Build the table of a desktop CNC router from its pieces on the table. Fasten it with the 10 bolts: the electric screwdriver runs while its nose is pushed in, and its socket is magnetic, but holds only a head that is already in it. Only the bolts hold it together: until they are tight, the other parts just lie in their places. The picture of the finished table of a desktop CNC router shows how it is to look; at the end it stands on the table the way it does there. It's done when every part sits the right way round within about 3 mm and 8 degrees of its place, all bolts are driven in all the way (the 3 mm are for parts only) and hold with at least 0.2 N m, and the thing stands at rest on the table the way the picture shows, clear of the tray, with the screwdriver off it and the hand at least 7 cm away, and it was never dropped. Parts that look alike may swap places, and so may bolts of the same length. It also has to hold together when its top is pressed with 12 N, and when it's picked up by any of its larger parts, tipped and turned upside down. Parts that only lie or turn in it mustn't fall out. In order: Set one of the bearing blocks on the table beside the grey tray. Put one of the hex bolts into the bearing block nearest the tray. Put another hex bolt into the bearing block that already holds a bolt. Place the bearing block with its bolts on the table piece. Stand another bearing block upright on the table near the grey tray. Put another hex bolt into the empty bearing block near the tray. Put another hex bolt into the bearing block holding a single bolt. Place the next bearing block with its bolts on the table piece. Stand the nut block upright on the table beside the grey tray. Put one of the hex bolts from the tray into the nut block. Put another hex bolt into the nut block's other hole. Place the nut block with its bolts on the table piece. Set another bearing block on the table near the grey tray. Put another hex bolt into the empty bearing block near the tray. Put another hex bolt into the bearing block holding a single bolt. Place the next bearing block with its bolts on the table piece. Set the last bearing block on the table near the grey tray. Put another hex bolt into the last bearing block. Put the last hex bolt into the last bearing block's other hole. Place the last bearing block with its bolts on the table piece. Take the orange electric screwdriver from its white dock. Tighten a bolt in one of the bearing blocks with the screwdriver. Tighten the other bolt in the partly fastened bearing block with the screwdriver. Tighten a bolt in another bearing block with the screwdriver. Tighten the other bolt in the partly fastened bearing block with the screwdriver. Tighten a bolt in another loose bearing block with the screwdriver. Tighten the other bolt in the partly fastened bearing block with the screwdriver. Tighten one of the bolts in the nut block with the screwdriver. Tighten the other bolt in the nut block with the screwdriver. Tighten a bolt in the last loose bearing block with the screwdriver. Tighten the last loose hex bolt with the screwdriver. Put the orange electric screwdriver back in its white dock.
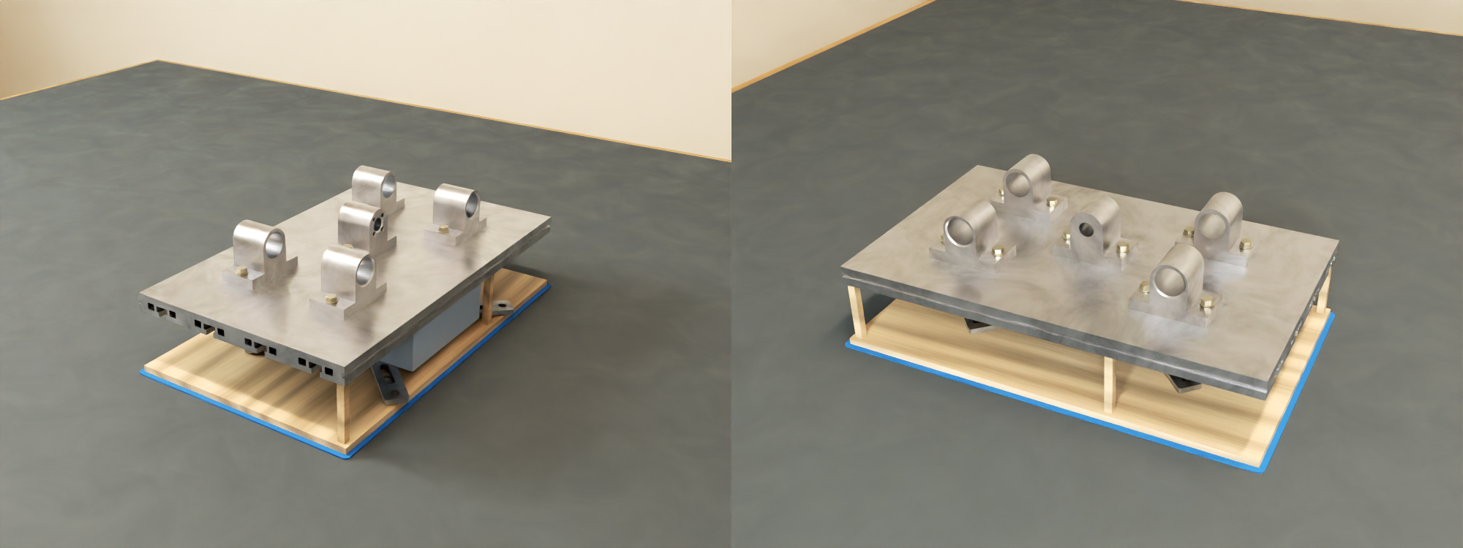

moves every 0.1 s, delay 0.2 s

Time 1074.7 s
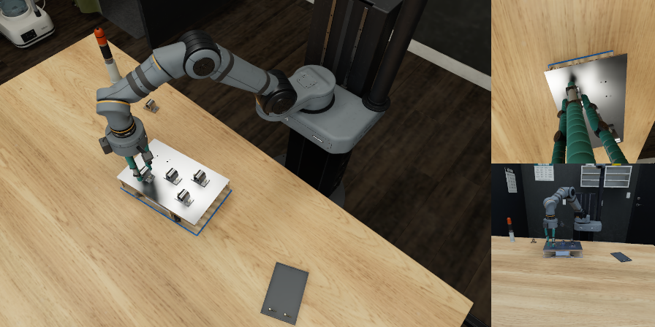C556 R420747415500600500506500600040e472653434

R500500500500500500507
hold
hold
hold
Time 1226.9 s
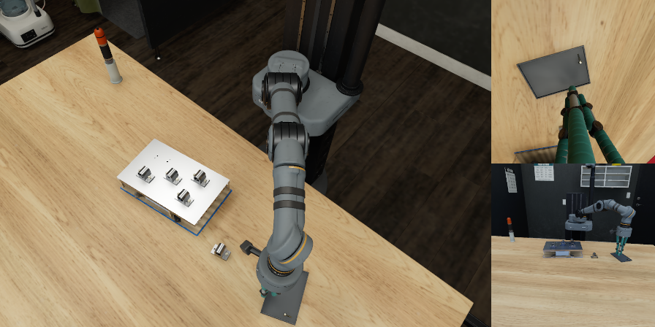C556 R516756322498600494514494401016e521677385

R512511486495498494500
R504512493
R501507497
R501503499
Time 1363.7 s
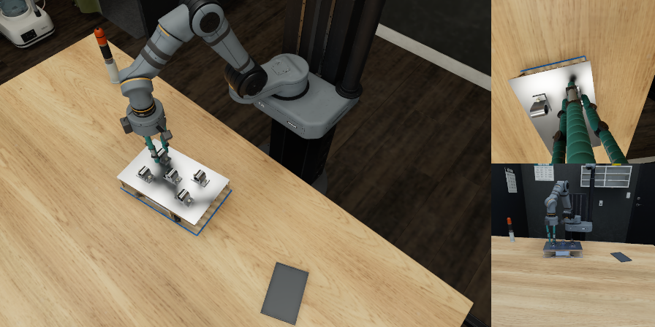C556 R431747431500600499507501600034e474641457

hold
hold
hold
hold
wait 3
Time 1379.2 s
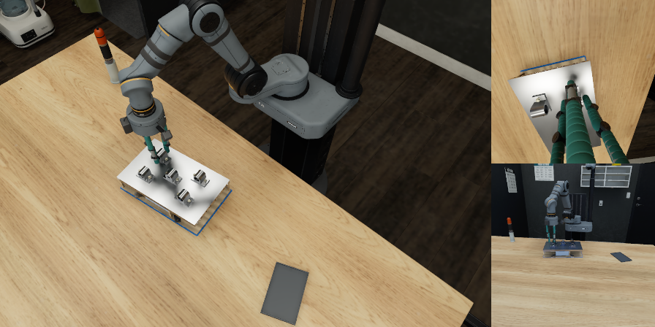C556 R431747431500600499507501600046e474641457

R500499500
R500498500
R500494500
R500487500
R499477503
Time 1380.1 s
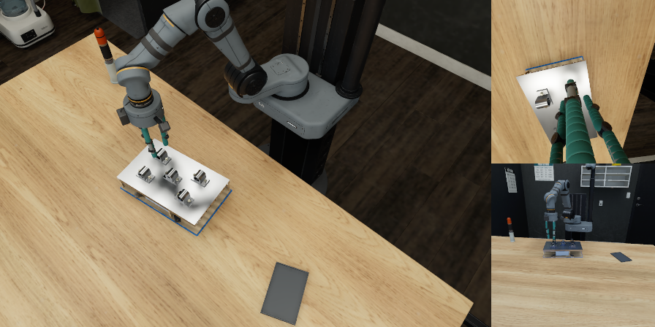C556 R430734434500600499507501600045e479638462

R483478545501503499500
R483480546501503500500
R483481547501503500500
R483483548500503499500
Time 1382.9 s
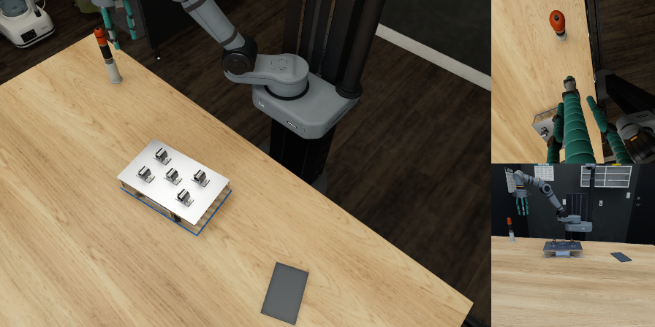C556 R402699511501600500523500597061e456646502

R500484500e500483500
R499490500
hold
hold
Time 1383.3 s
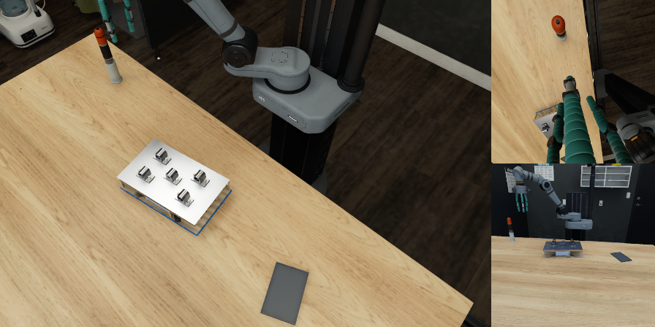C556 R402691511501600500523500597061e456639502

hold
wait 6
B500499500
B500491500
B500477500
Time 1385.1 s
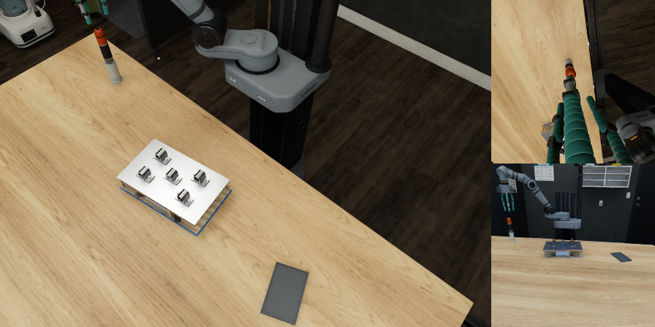C556 R377691535501600499523500597061e433639524

hold
hold
hold
hold
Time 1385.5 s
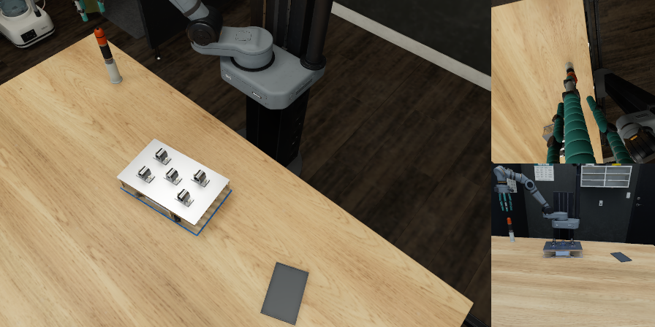C556 R375691536500600500523500597061e429639528

hold
hold
hold
hold
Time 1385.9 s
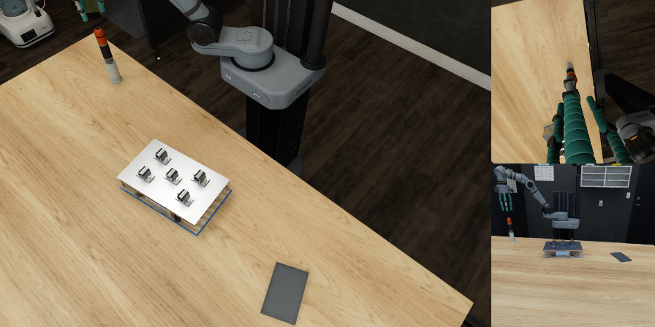C556 R375691536501600500523500597061e429639528

hold
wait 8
R500502500
R500508500
R500516500
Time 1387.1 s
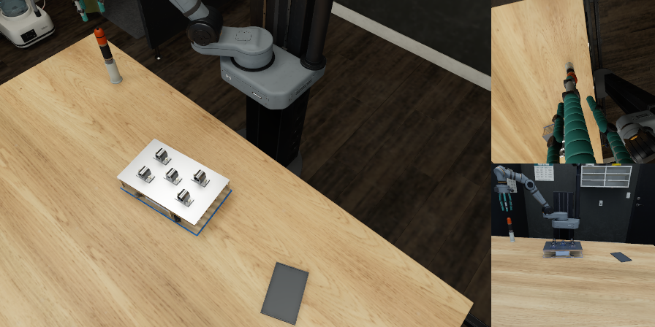C556 R375692537501600500522500597061e429639528

R500526499
R500535498
R500540498
R500540499
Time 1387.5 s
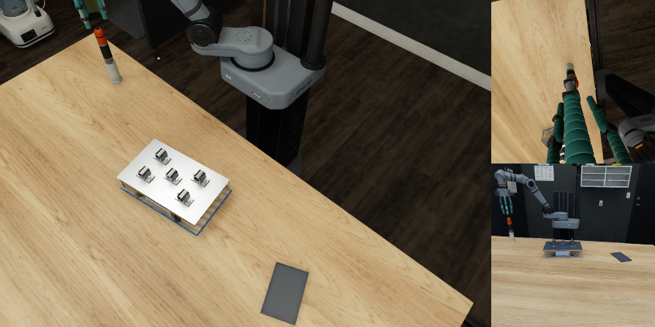C556 R375703536501600500523500597061e432637527

R501536501
R501530502
R501521501
R500514501
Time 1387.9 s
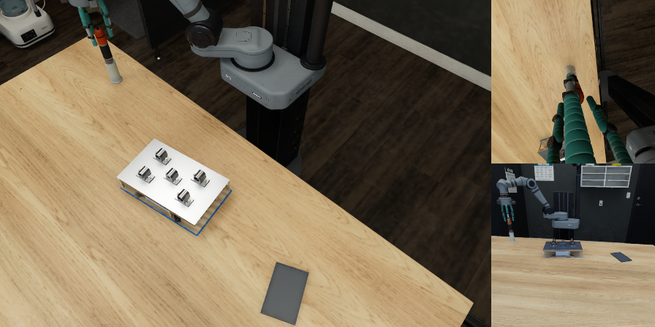C556 R375719536501600499523500597061e432637526

R500506501500501501500
hold
hold
hold
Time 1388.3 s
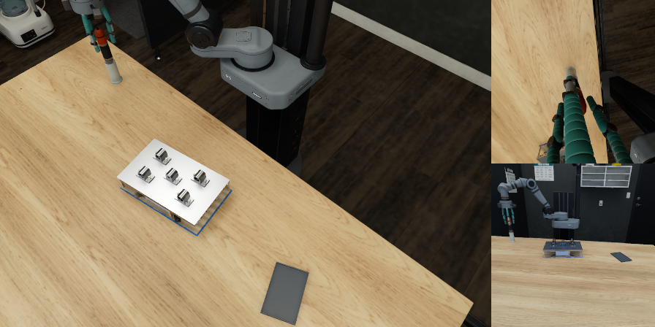C556 R375722537500600500524500597061e432637526

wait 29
R500501500500500500492
R500503500
R500507501500500500486
R500508501
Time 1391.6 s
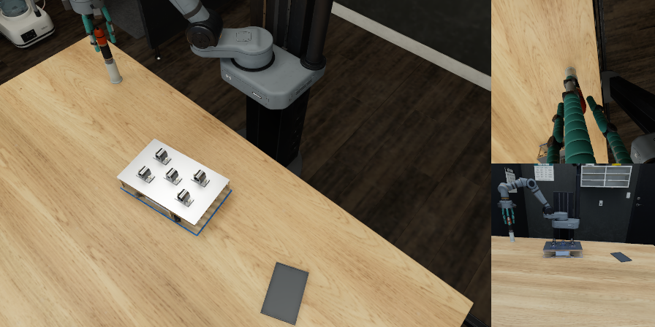C556 R375723537500600500523500597057e432637526

R500508500500499500495
R501507500
R500505501
R500503500
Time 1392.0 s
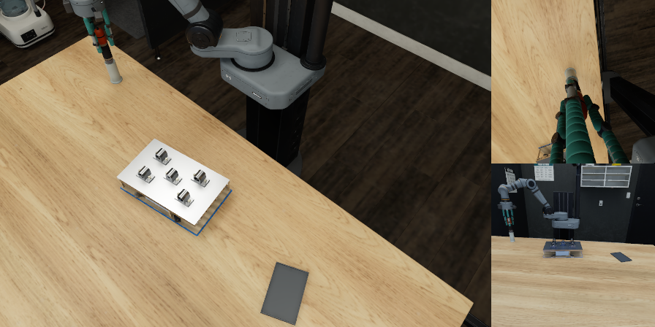C556 R375726537500600500523500597042e431637526

hold
hold
R500500500500500500460
R500500500500500500460
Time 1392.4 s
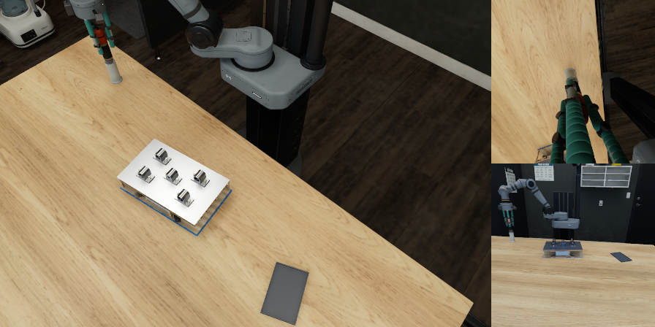C556 R375727537500600500523500597042e431637526

R500500500500500500460
R500500500500501500464
hold
R500500500500500500500
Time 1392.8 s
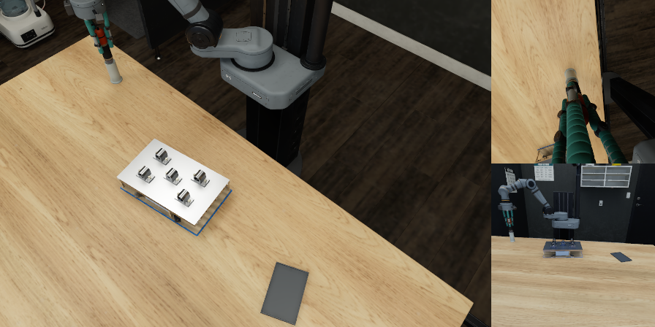C556 R375727537500600500523500597034e431637526

hold
hold
hold
hold
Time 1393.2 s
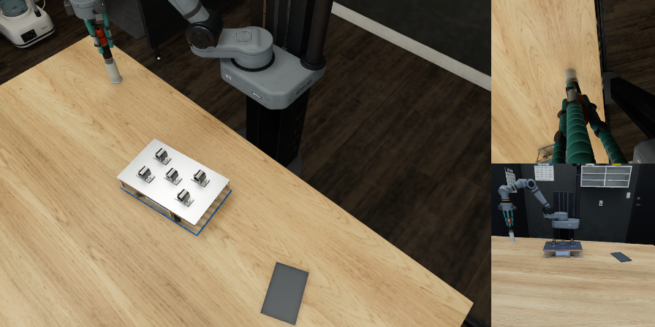C556 R375727537500600500523500597033e431637526

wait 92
R500499500
R500496500
R501492500
R501485501
R501476501
R501464501
R501454500
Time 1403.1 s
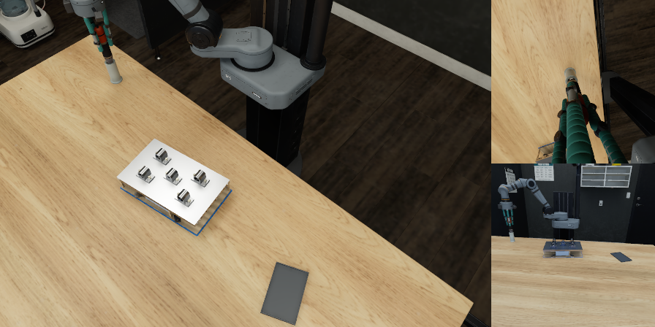C556 R375723537500600500523500597033e432636526

R500450499
R502454494
R507465481
R512477468
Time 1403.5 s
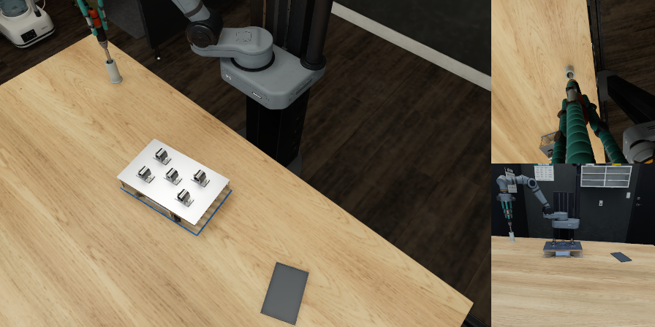C556 R375703537500600500523500597033e433636526

R515488459
R516496454
R517499454
R518499453
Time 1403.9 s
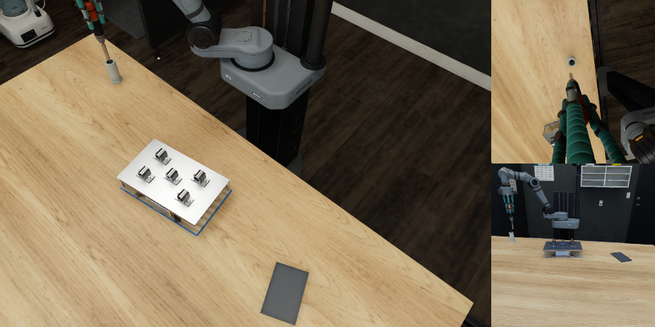C556 R380695522500600500523500597033e440632517

R519499453
R520499453
R518499454
R518499454
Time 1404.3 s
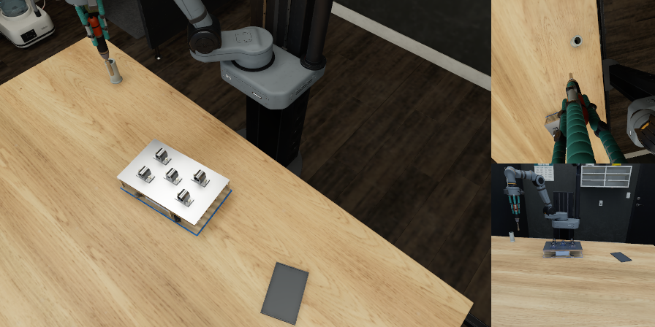C556 R388695502500600500523500597033e447630507

R518500453
R518501453
R517501454
R517500454
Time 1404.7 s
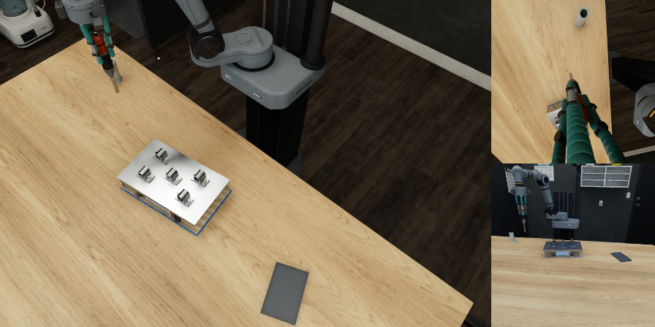C556 R395695483500600500523500597033e451629500

R517500454
R517499454
R517498454
R517497453
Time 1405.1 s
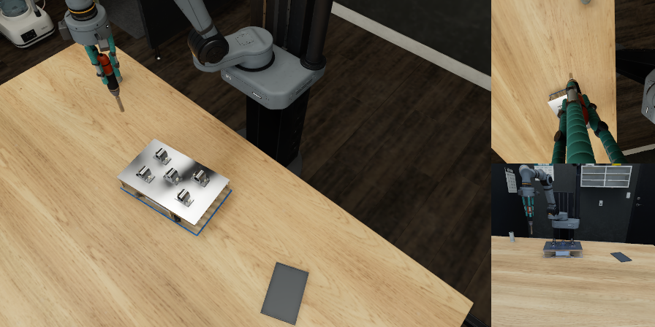C556 R403696460500600500523500597033e454630487

R516497454
R516498454
R517499454
R518501455
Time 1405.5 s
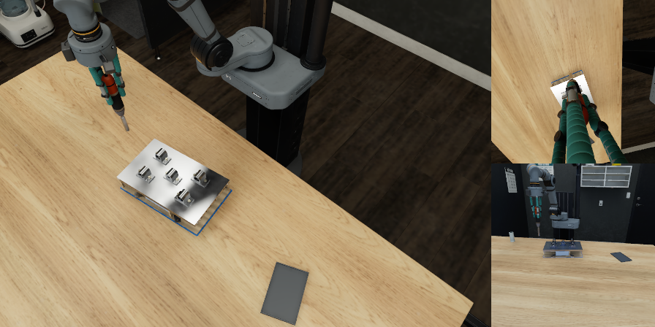C556 R410695440500600500523500597033e455632475

R518502456
R515505463
R508510479
R502513493
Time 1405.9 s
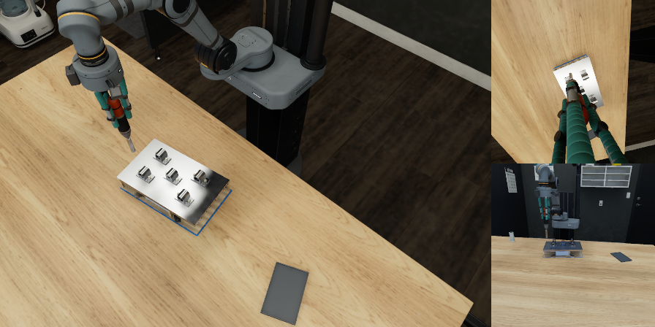C556 R417696420500600501523499597033e455636462

R500509500
R500504501
hold
hold
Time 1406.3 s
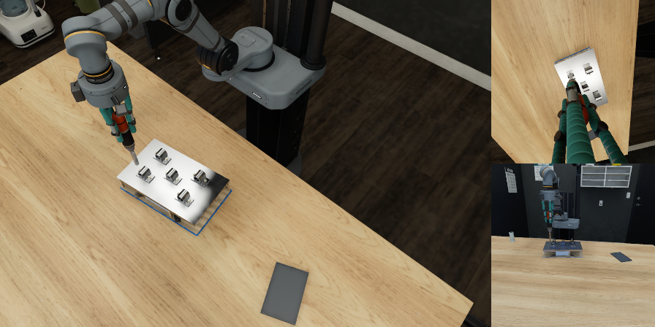C556 R418701416500600500523500597033e456636461

R500499501
hold
hold
hold
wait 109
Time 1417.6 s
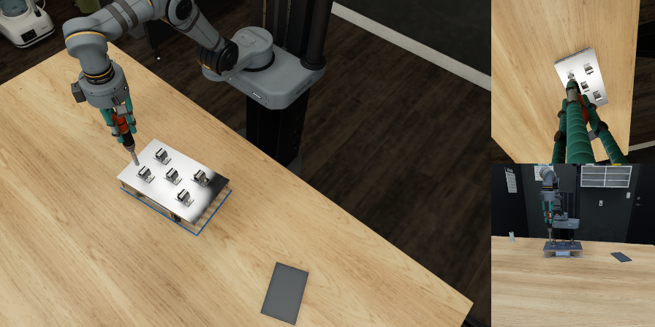C556 R418701416500600500523500597033e456636461

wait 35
R500499499
R501500497
R501501497
R501501498
R501502500
R500505500
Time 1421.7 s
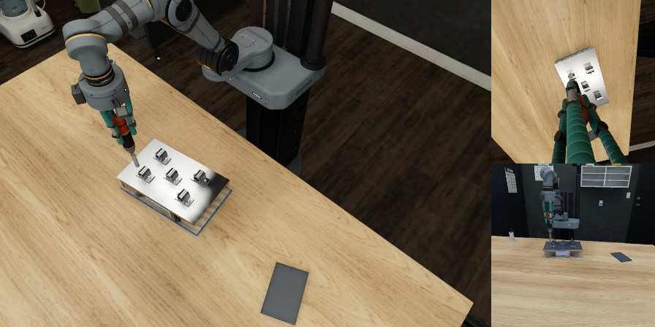C556 R418702415500600500523500597033e456636460

R500507500
R500508500
R500507501
R500505501
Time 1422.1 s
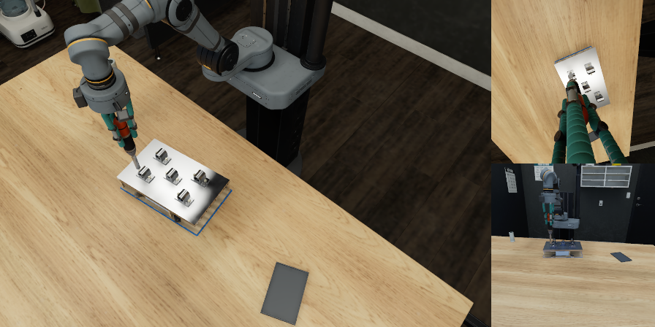C556 R418705415500600500523500597033e456636460

R501503500
R501502500
R500502500
R500501500
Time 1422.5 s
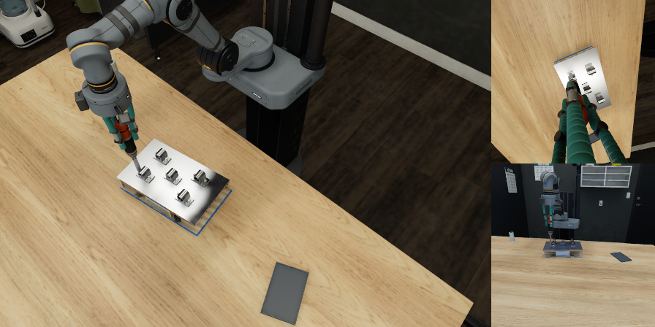C556 R418707415500600500523500597033e456636461

R500501501
R500502500
R500503500
R500504500
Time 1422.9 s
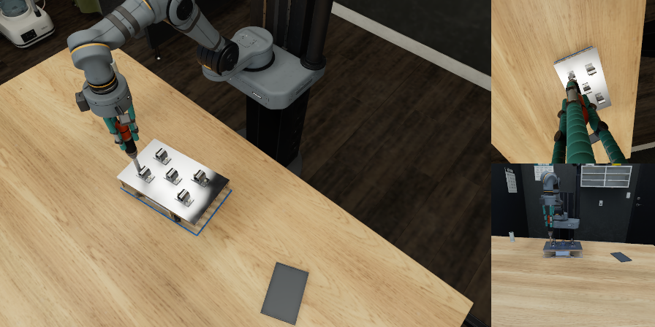C556 R418708415500600500523500597033e457636461

hold
R500503500
hold
hold
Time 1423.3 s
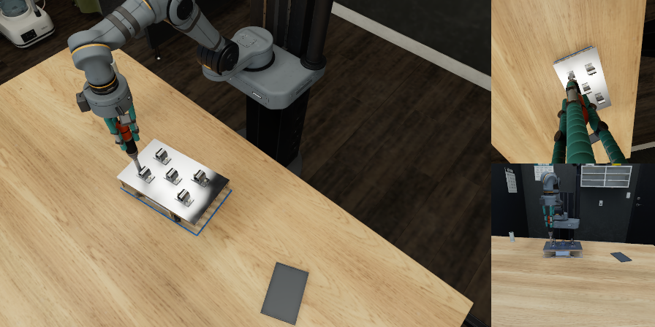C556 R419708415500600500523500597033e457636461

R500501500
hold
hold
hold
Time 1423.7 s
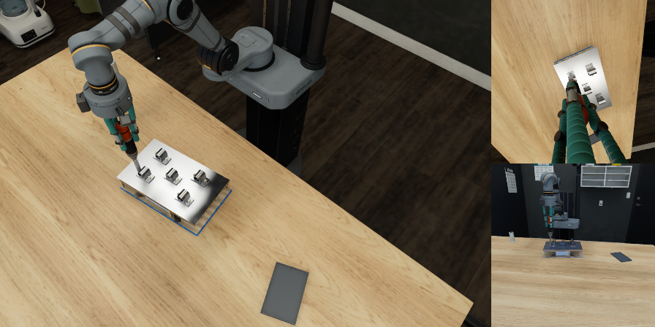C556 R418709415500600500523500597033e457636461

hold
hold
hold
hold
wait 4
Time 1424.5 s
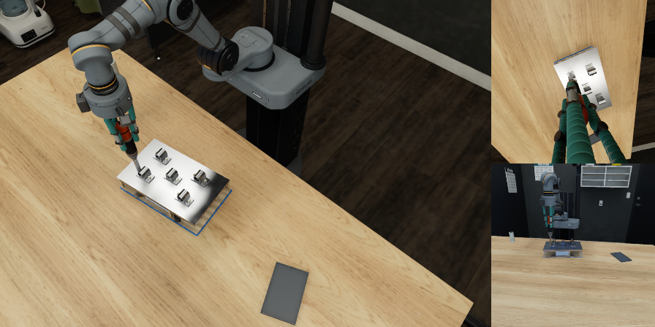C556 R418709415500600500523500597033e457636461

hold
hold
hold
hold
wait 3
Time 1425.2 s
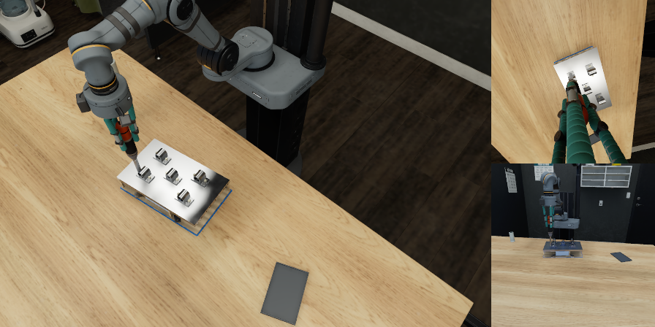C556 R418709415500600500523500597033e457636461

hold
hold
hold
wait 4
R500502500
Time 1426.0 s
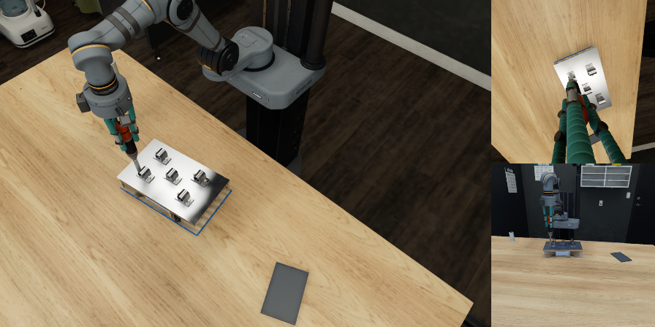C556 R418709415500600500523500597033e457636461

R500504500
R500505500
hold
R500504500
hold
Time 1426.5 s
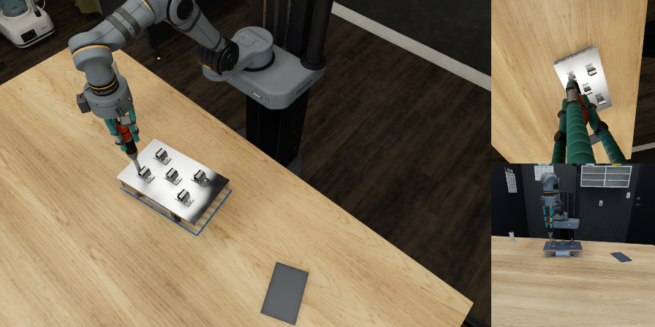C556 R418709415500600500523500597033e457636461

R500505499
hold
hold
R500505500
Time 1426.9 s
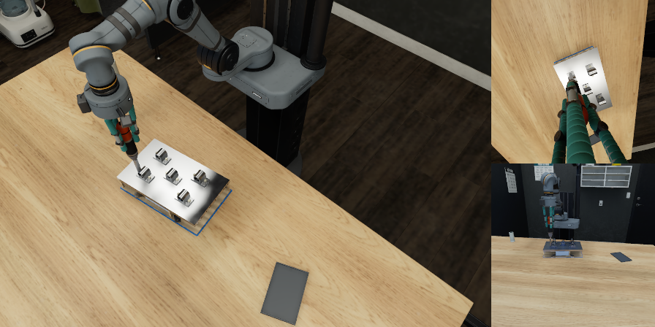C556 R419710415500600500523500597033e457636461

hold
hold
R499505499
hold
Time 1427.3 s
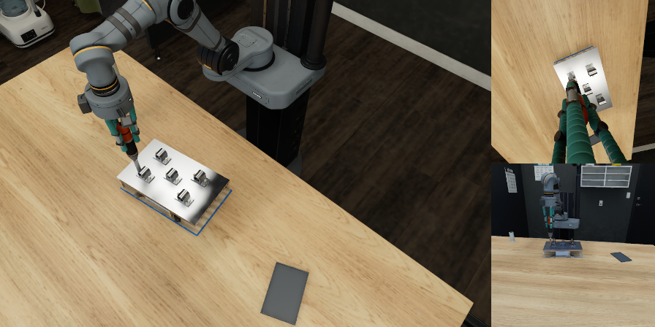C556 R419710415500600500523501597033e457636461

R500506500
hold
hold
R499505499
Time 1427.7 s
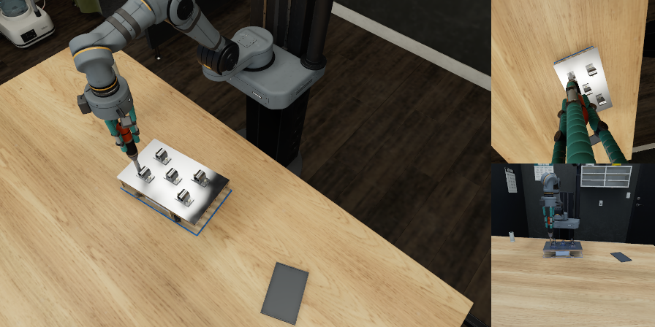C556 R419710415500600500523501597033e457636461

hold
hold
R500505500
R500506500
